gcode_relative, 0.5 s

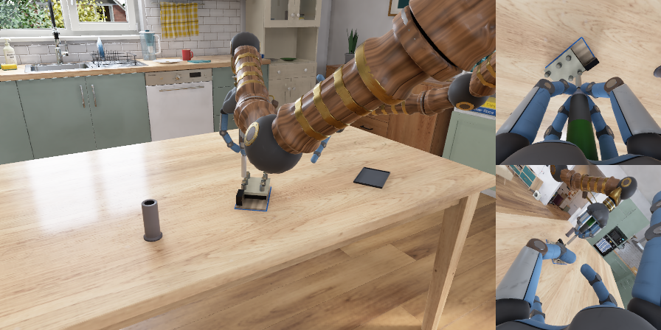R 713 -282 194, 0 100 0, 100 0 0, 19, tips 0 -19 162, 146 0 157, 0 20 163, -146 0 158. L 742 23 167, 0 2 -100, -71 71 1, 18, tips 0 20 176, 18 0 176, -1 -18 175, -19 1 176. Base. Camera 19 726 524, 66 -65 -38, -70 -71 0

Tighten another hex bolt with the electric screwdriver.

T1 G91 G1 X0.2 Y0.0 Z-0.2 A0.0 B0.0 C0.0 S19.7
T2 G91 G1 X-3.3 Y5.0 Z-5.8 A0.0 B0.0 C0.0 S2.5
